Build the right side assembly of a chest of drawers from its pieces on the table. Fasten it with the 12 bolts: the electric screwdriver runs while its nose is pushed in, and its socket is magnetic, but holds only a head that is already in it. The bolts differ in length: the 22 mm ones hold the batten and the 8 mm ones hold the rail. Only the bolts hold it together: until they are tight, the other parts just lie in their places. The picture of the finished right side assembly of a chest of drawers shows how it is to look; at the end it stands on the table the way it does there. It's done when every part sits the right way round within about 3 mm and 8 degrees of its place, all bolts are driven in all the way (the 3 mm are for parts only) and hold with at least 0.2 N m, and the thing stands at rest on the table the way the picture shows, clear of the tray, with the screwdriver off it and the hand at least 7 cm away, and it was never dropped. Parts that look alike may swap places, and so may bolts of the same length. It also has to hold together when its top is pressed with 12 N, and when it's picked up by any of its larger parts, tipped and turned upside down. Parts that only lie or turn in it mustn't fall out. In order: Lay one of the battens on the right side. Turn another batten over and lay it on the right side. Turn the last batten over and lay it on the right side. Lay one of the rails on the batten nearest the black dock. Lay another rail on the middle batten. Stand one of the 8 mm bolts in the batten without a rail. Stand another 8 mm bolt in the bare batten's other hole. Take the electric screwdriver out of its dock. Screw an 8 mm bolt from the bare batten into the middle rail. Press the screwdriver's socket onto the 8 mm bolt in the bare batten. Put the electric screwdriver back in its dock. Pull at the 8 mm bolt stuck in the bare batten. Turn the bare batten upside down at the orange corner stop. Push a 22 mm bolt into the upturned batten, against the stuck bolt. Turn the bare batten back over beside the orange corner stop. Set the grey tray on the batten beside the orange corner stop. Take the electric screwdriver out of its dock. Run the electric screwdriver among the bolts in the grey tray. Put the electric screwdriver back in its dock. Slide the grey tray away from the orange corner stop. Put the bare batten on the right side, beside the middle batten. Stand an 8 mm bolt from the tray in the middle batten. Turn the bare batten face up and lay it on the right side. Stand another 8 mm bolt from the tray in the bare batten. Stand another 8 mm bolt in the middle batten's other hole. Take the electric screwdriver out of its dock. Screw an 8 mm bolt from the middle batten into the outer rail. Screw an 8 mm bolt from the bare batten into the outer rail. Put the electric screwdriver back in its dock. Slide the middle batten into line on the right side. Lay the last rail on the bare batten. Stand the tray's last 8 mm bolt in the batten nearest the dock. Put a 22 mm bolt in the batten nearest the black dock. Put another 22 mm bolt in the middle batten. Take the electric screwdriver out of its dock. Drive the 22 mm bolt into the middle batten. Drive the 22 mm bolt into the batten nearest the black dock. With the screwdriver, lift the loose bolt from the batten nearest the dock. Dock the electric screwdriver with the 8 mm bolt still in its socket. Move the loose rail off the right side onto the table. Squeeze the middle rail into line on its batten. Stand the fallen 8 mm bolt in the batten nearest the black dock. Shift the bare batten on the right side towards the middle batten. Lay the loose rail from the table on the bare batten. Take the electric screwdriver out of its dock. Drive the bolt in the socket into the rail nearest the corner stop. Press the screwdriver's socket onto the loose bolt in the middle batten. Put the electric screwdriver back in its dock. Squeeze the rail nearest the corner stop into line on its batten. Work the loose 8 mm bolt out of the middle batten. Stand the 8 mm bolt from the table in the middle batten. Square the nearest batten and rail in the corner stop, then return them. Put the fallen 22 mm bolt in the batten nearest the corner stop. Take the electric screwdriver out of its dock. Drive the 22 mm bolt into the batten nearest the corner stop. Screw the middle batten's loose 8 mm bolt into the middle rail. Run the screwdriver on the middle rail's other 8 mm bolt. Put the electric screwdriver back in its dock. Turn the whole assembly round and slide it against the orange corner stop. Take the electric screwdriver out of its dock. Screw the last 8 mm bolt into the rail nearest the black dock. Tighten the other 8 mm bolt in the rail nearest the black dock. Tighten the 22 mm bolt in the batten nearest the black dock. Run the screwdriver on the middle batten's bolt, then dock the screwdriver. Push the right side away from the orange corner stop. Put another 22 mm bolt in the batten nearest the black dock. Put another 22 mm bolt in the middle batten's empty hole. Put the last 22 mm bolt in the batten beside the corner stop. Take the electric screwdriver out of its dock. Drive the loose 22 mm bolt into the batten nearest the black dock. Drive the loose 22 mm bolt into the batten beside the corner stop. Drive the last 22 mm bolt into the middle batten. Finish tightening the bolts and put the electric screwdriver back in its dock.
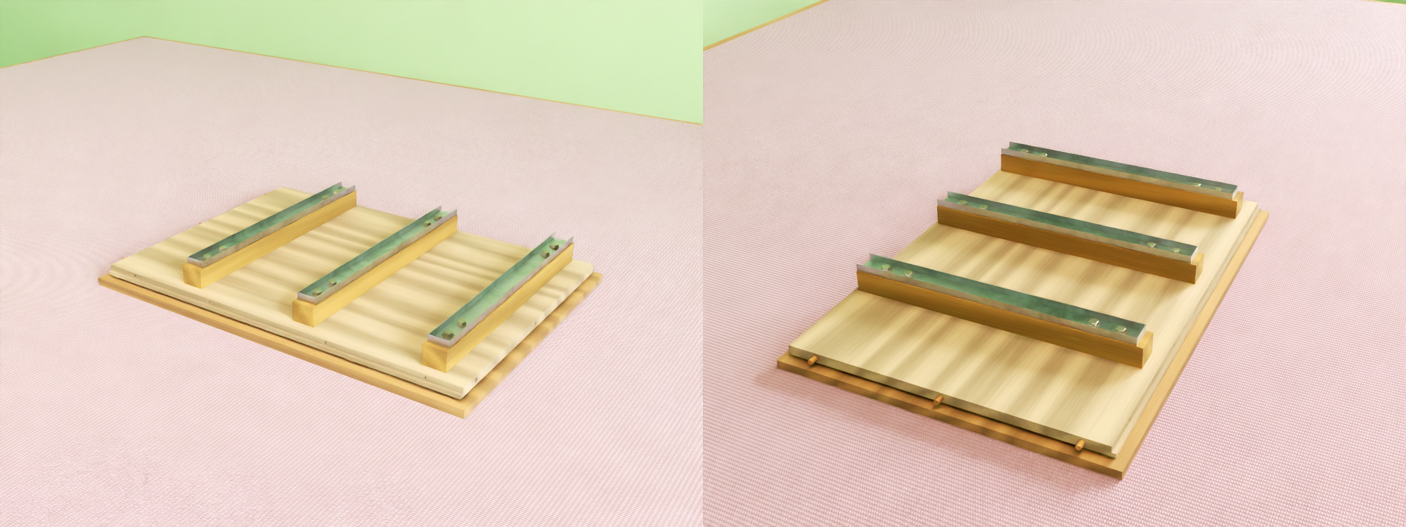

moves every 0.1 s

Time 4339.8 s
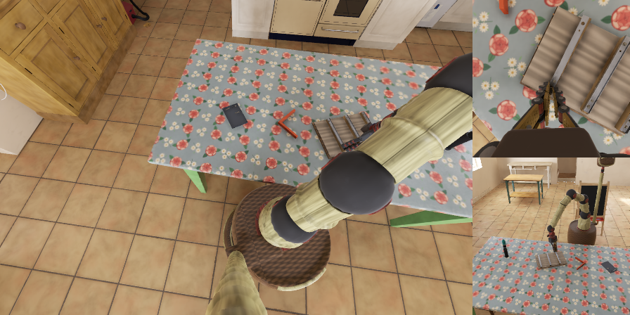C566 R638702356484598511574504568006e593556305

hold
hold
hold
hold
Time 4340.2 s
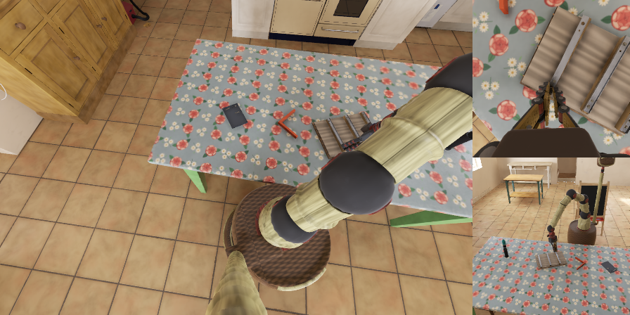C566 R638702356484598511574504568006e593556305

hold
hold
hold
hold
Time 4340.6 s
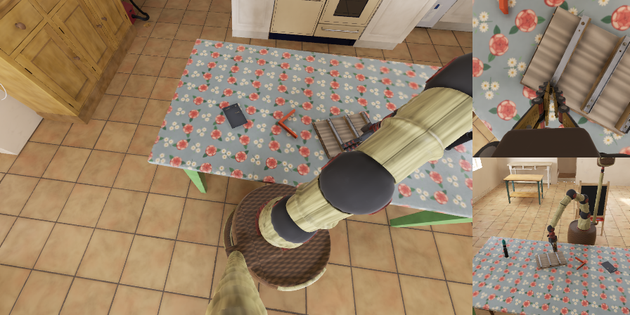C566 R638702356484598511574504568006e593556305

hold
hold
hold
hold
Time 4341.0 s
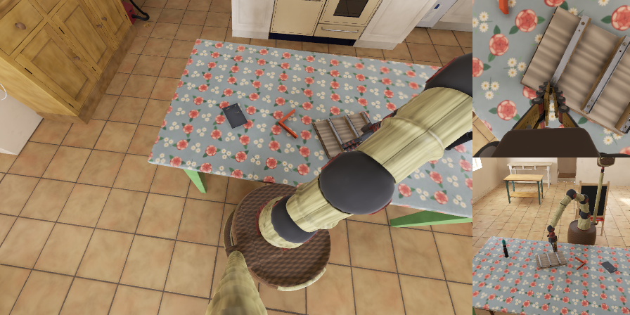C566 R638702356484598511574504568006e593556305

hold
hold
hold
hold
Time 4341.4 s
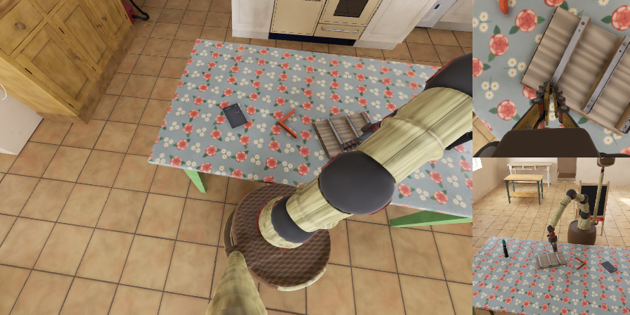C566 R638702356484598511574504568006e593556305

hold
hold
hold
R500498499501500500514
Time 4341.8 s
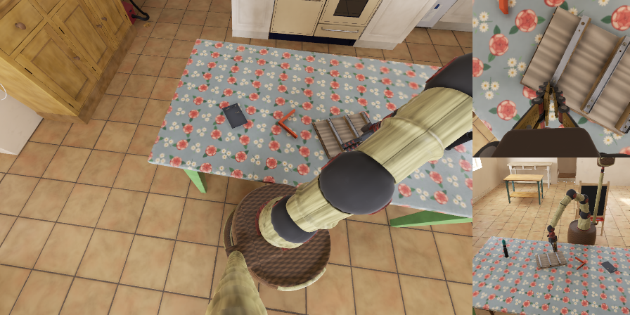C566 R638702356484598511574504568006e593556305

R500498499501500500505
hold
hold
hold
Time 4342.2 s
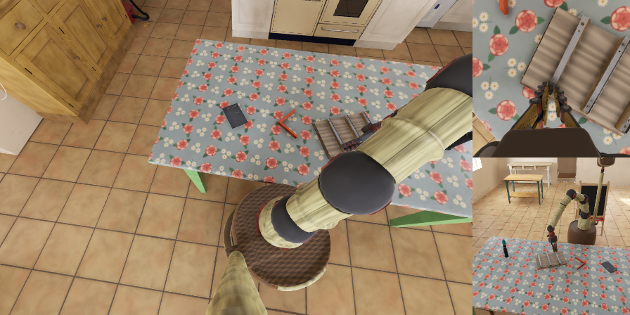C566 R638702356484598512574503568011e594556304

hold
hold
hold
hold
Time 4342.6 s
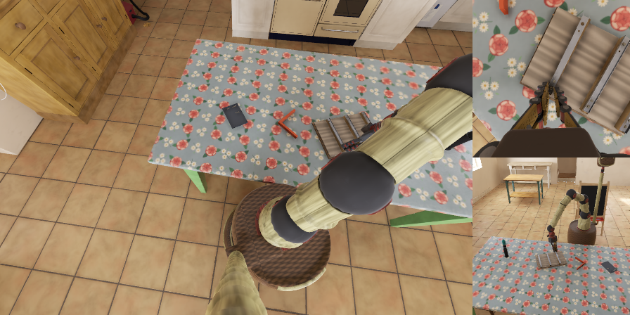C566 R638702356484598512574503568011e594556304

hold
hold
hold
hold
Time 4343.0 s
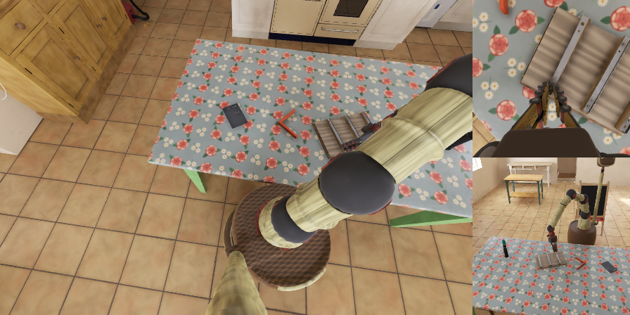C566 R638702356484598512574503568011e594556304

hold
hold
hold
hold
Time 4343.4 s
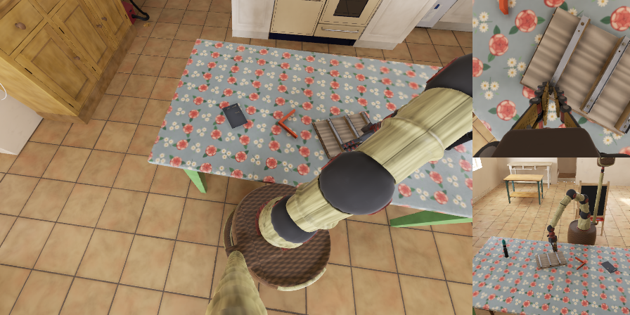C566 R638702356484598512574503568011e594556304

hold
hold
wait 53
R499498499
R499496499
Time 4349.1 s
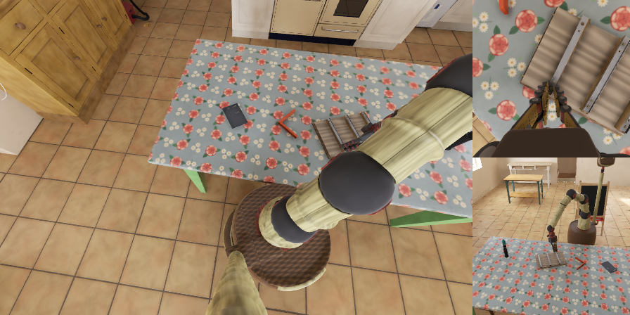C566 R638702356484598512574503568011e594556304

R499493499
R499490498
R499487498
R499483498
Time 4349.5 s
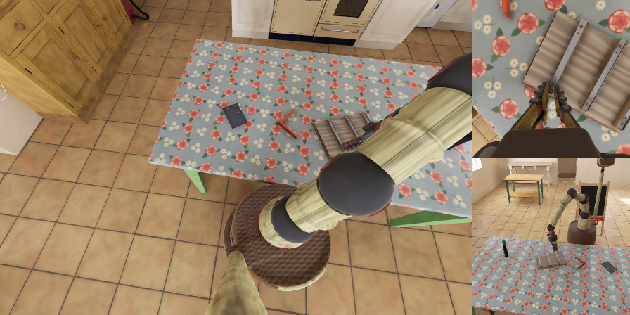C566 R637699355484598512574503568011e592554303

R500480499
R500480499
R499483499
R499487499
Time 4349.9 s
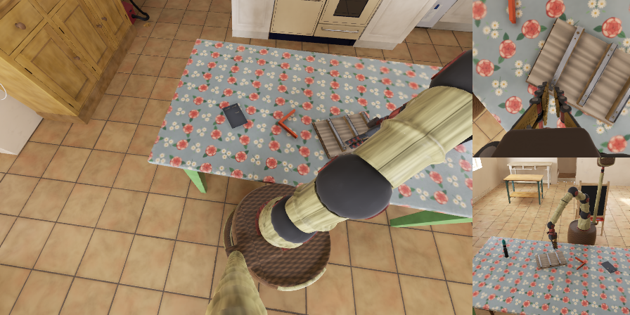C566 R638691355484598512574503568011e589550301

R499491500
hold
hold
R500498499
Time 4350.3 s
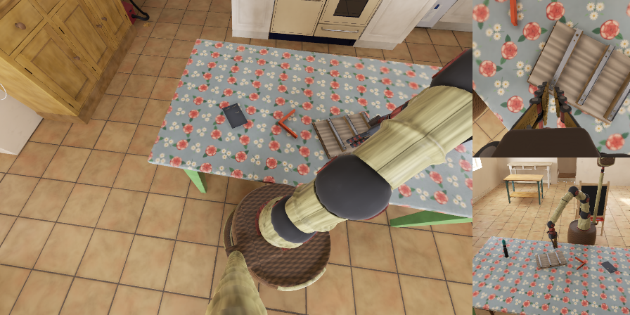C566 R637690355484598512574503568011e588549300

hold
hold
R499496499
R499493499
R499489499
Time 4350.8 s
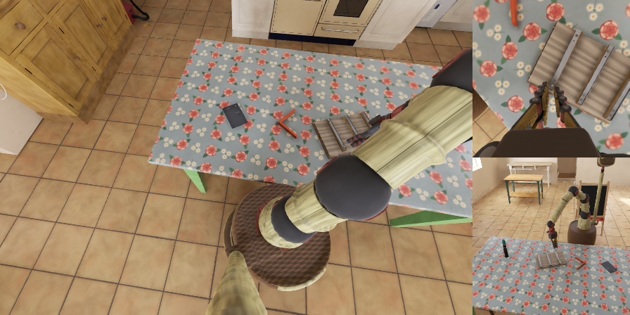C566 R637689355484598512574503568011e588549300

R500485499
R500482499
R500482499
R499486499
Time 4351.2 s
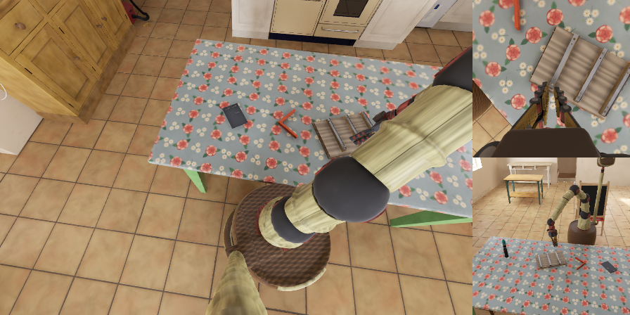C566 R638682356485598512574503568011e585546298

R499490499
R499494499
hold
hold
hold
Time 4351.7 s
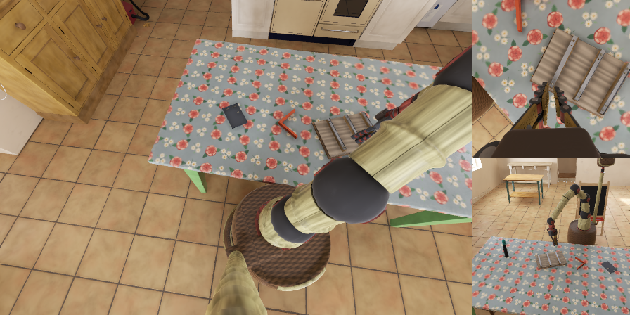C566 R637680356484598512574503568011e584545297

hold
B499499500
B498495500
B495490500
B492484500
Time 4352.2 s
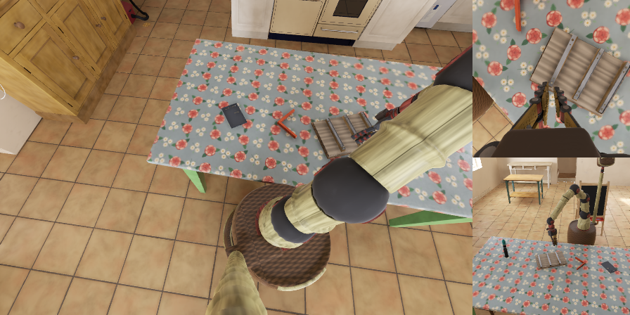C566 R638679356485598512574503568011e586545297

B488479500
B486474500
B483469500
B481465500
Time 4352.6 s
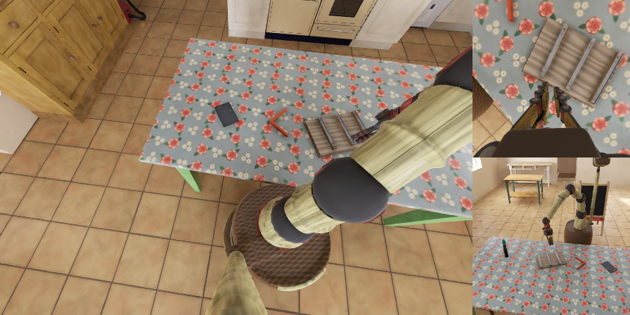C566 R638680356484598512574503568011e585545297

B480461500
B478458500
B477457500
B476456501
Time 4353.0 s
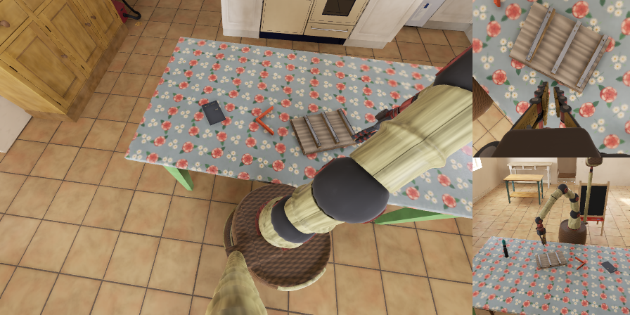C566 R638680356484598512574503568011e587545297

B476454501
B476454500
B476456500
B477458500
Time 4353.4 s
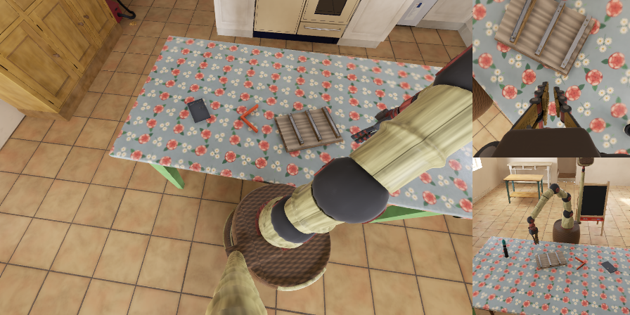C566 R637680356484598512574503568011e587545297

B479460500
B481463500
B482467500
B484471500
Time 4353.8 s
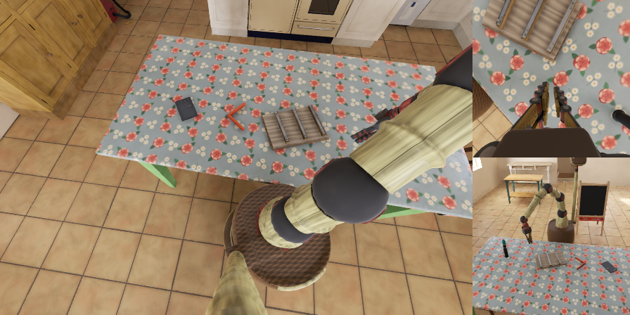C566 R637680356484598512574504568011e584545297

B487476500
B490481500
B493487500
B496493500
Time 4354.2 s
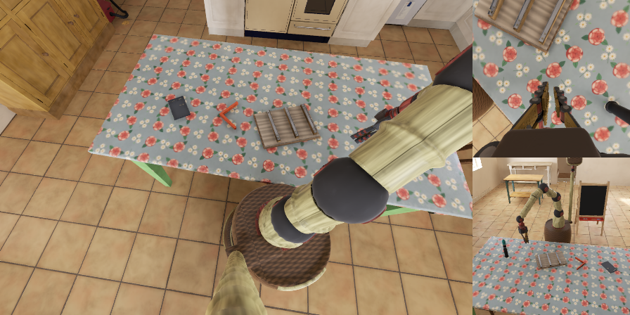C566 R637680356484598512574504568011e583545297

hold
hold
hold
hold
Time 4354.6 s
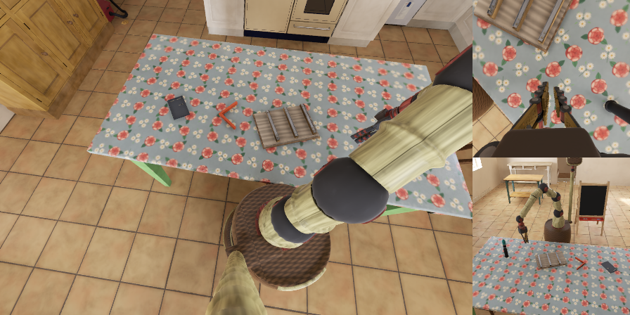C566 R637680356484598512574503568011e584545297

hold
hold
hold
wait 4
R499497499
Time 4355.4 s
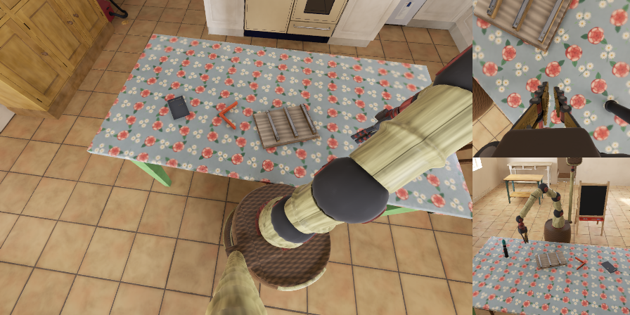C566 R637680356484598512574503568011e584545297

R499494499
R500490499500501500500
R502485499500503500500
R506481501500506499540
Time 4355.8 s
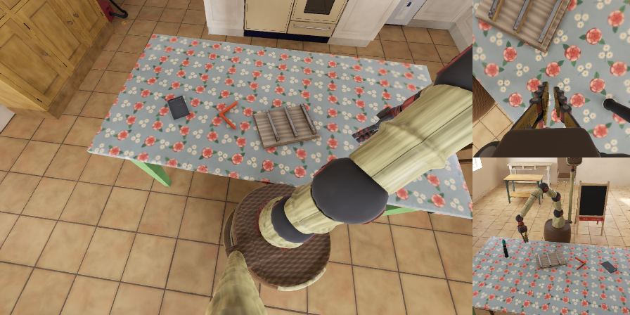C566 R638676356485598512575503566011e583544296

R512477503499512499540
R517475505499519499540
R523475507498525499540
R527476508498529498540
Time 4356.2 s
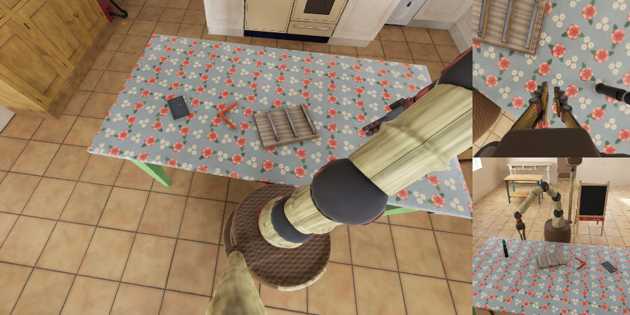C566 R645667358490598514590503544017e582542295

R529475509497532498539
R529474509497533498500
R529475510497532499500
R529476510497532499500
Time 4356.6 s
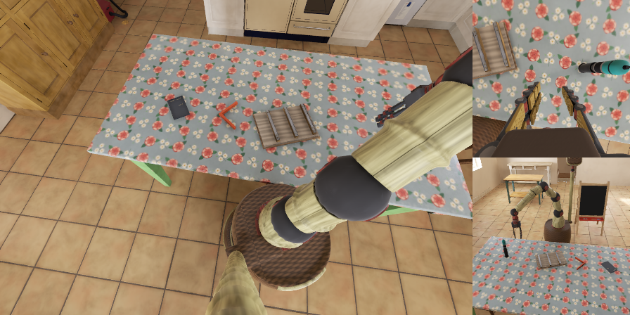C566 R658657363498599513600502498052e584542296

R529478510497533499500
R529478510497533500500
R529477510497533500500
R530478509497533500500
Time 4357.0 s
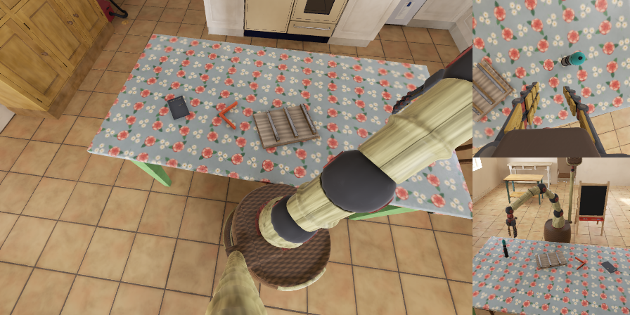C566 R671648367503600508587501452056e590545301

R530480510497532501500
R530484510498532501500
R530492510498532501500
R529500508498531501500
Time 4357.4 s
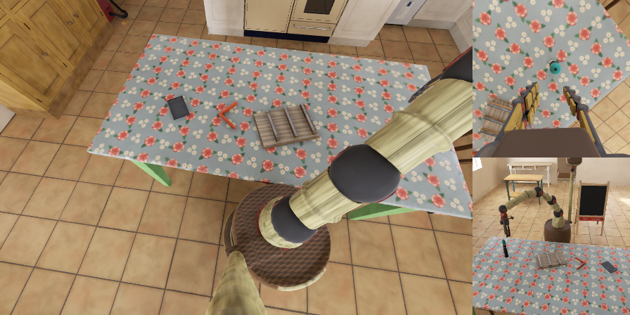C566 R684641372503600503555500417056e599553308

R525507507498527502500
R519509506499521501500
R512507504500514501500
R506502502500509500500
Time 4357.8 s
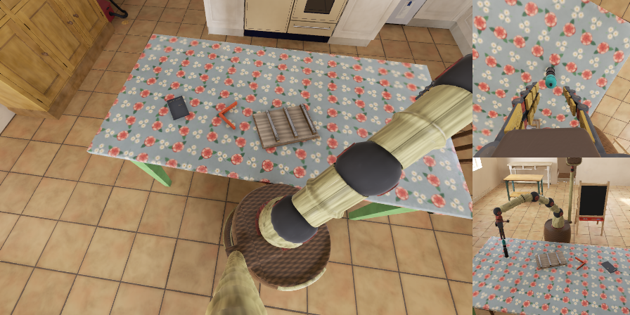C566 R692645375501600500526499403056e607563313

R502500500
hold
hold
hold
hold
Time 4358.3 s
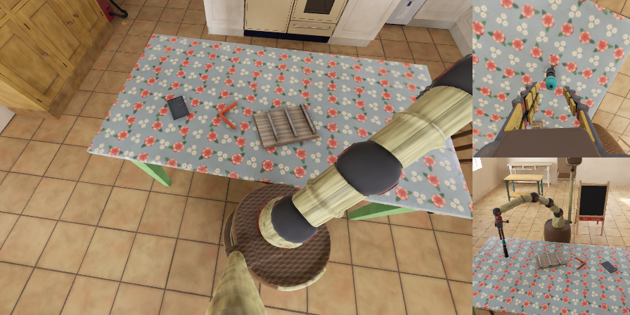C566 R693646375501600500522499403056e608564314

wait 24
R499499499
R499501499
R499504499
R498507499
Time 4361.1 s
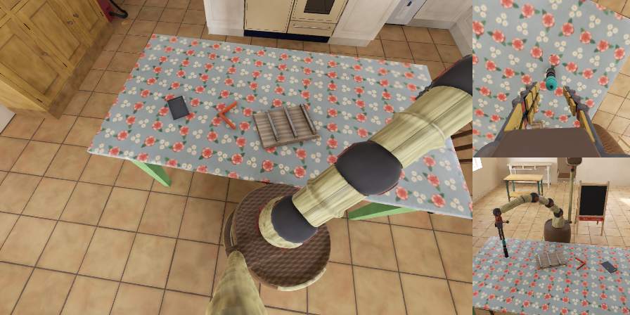C566 R693647376501600500522499403056e608564314

R498512499
R498517499
R499522498
R499526498
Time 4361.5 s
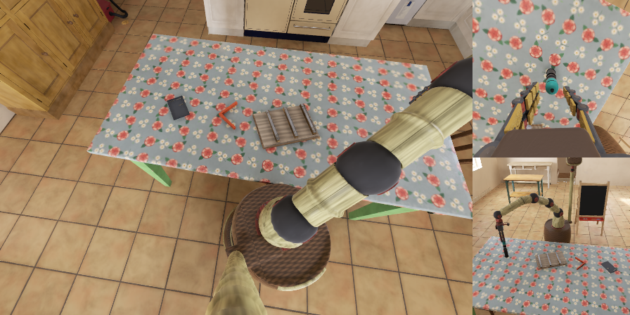C566 R693655376501600499522499403056e609566314

R499528497
R499529497
R500527497
R499528497501500500490
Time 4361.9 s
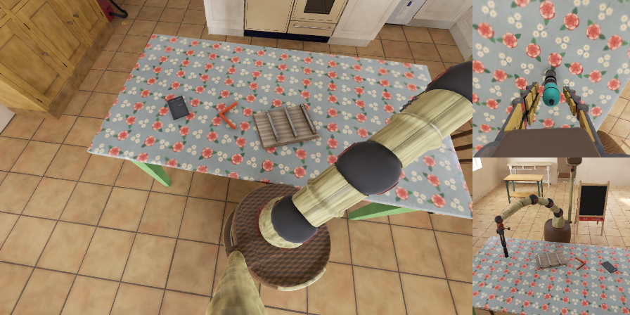C566 R693668375501600499522499403056e611569315

R498526499
R498522500
R499516500
R499512499
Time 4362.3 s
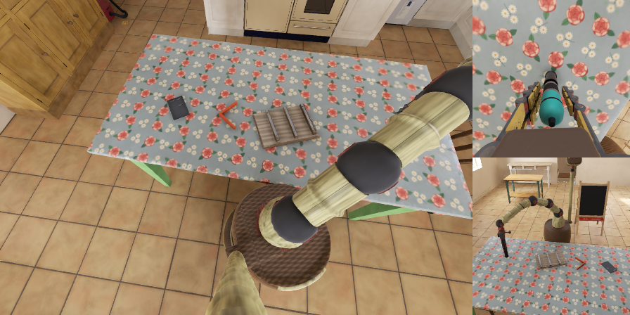C566 R693678375501600500522500403045e612573316

R499506499
R499503499
hold
hold
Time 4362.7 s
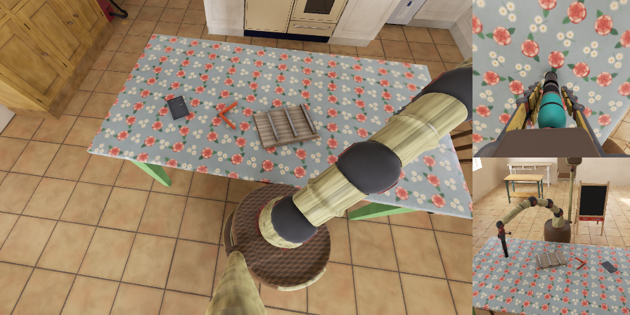C566 R693681375501600500522500403046e613574317

R500498498500500500460
R500498498500500500460
R499498499500500500460
hold
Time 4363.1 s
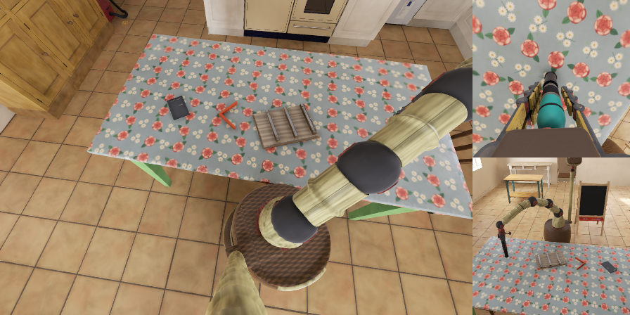C566 R693681375501600500522500403045e613574317

hold
R500498498500500500463
R500498498
hold
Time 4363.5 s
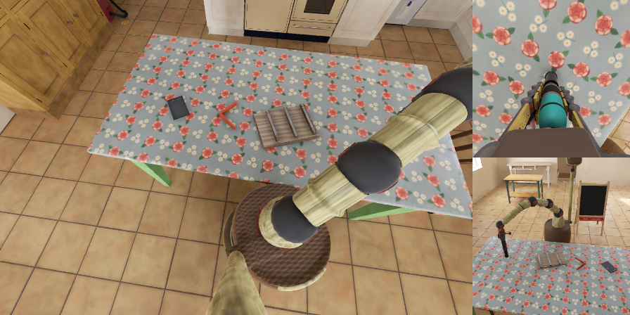C566 R693681375501600500522500403034e613574317

hold
hold
hold
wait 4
R499496498
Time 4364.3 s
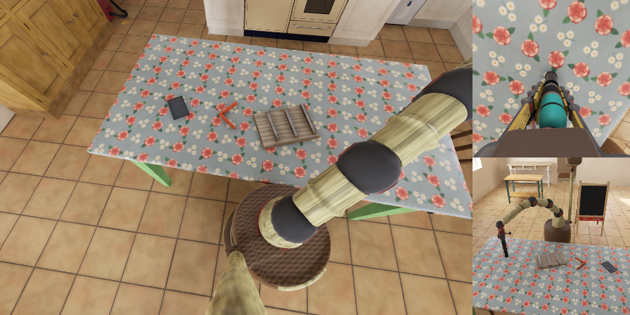C566 R693681375501600500522500403034e613574317

R499493499
R499490499
R499485499
R499479499
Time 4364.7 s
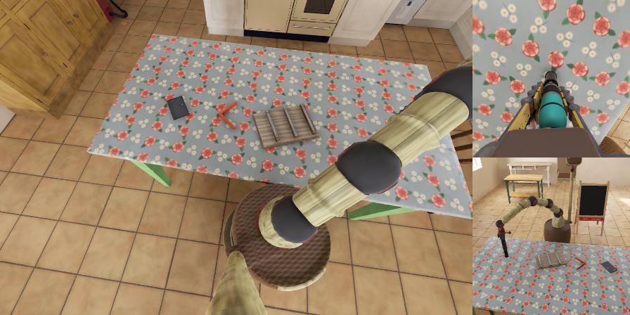C566 R692677375501600500522500403034e612573316

R499475499
R500472499
R499470499
R500466499
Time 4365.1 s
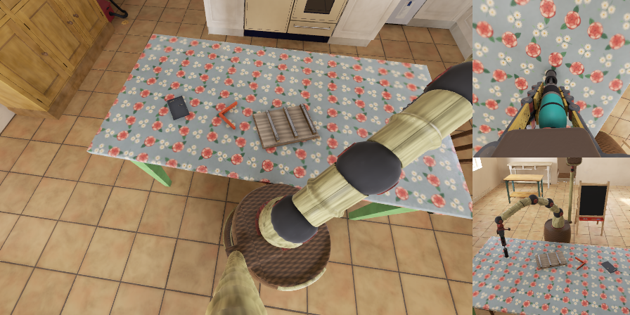C566 R692666375501600500522500403034e610569315

R499464498
R499464498
R500466498
R500470498
